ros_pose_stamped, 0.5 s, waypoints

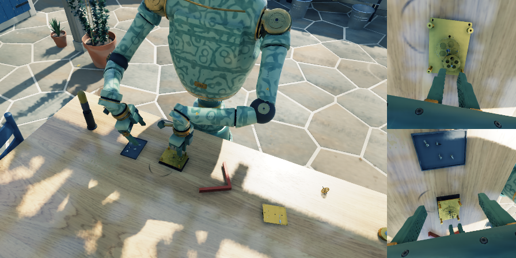R 426 -155 132, -22 32 -92, -96 -23 15, 90. L 395 27 76, 0 0 -100, -99 12 0, 21. Base. Camera 1058 347 983, -64 -26 -72, -41 91 3
right_pose: {position: {x: 0.4260, y: -0.1546, z: 0.1321}, orientation: {x: -0.761, y: 0.617, z: 0.191, w: 0.056}}
right_gripper: {position: 0.0899}
left_pose: {position: {x: 0.3954, y: 0.0269, z: 0.0757}, orientation: {x: 0.665, y: -0.747, z: -0.002, w: 0.000}}
left_gripper: {position: 0.0213}
base: {forward: 0.0000, left: 0.0000, turn_left: 0.000}

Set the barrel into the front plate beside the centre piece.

right_pose: {position: {x: 0.4264, y: -0.1545, z: 0.1320}, orientation: {x: -0.759, y: 0.620, z: 0.189, w: 0.058}}
left_pose: {position: {x: 0.3931, y: 0.1277, z: 0.0832}, orientation: {x: 0.663, y: -0.749, z: 0.001, w: -0.003}}
left_gripper: {position: 0.0333}
base: {forward: 0.0000, left: -0.0004, turn_left: 0.000}
